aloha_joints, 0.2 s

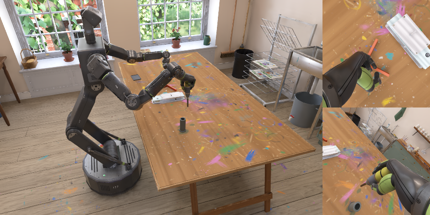R joints 42 44 -7 90 61 -85 -11, 564 -357 284, 9 9 -99, 92 37 12, 26, tips 16 28 124, 25 68 125, 6 69 125, -10 44 56, -22 42 51. L joints 56 15 -29 41 47 -95 3, 548 196 83, -67 -14 -73, -74 23 63, 3, tips 18 -34 106, 18 -60 108, 7 -44 74, -10 -40 66, -21 -39 60. Torso joints 458. Base. Camera 92 -1551 980, 20 81 -55, 96 -26 -3
[0.982, 0.254, -0.511, 0.716, 0.826, -1.655, 0.045, 0.04, 0.018, -0.034, 0.106, 0.018, -0.060, 0.108, 0.007, -0.044, 0.074, -0.010, -0.040, 0.066, -0.021, -0.039, 0.060, 0.737, 0.764, -0.117, 1.570, 1.063, -1.482, -0.191, 0.27, 0.016, 0.028, 0.124, 0.025, 0.068, 0.125, 0.006, 0.069, 0.125, -0.010, 0.044, 0.056, -0.022, 0.042, 0.051, 0.458, 0.000, 0.000, 0.000]

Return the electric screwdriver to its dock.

[0.982, 0.254, -0.511, 0.716, 0.826, -1.655, 0.045, 0.03, 0.018, -0.034, 0.106, 0.018, -0.060, 0.108, 0.006, -0.044, 0.073, -0.010, -0.040, 0.066, -0.021, -0.039, 0.060, 0.673, 0.851, -0.064, 1.623, 1.074, -1.525, -0.148, 0.11, 0.018, 0.053, 0.114, 0.022, 0.054, 0.121, 0.006, 0.056, 0.121, -0.010, 0.043, 0.056, -0.021, 0.042, 0.051, 0.458, 0.000, 0.000, 0.000]
